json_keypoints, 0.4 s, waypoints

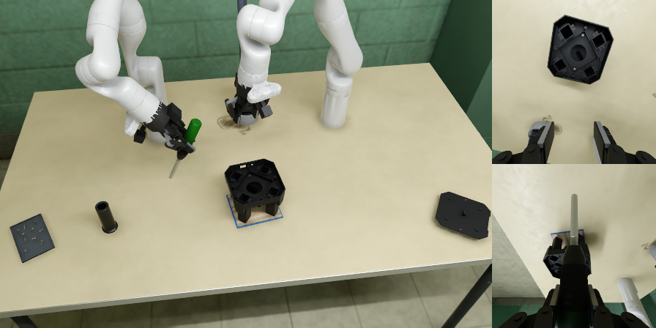R 419 -208 292, 0 58 -82, -100 0 0, 30. L 361 -38 323, -18 -9 -98, 39 -92 1, 50. Camera 1292 -143 1121, -68 7 -73, 12 99 -1
{"right": {"points": [419.3, -277.1, 390.1, 444.5, -208.1, 291.9, 394.2, -208.1, 292.0]}, "left": {"points": [382.4, -28.1, 440.5, 374.6, -70.7, 323.3, 347.5, -6.2, 322.5]}}

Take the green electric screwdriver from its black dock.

{"right": {"points": [419.3, -277.4, 391.0, 439.6, -208.4, 292.8, 399.1, -208.4, 292.8]}, "left": {"points": [393.0, -44.2, 486.0, 395.8, -93.8, 371.2, 344.9, -45.8, 370.6]}}
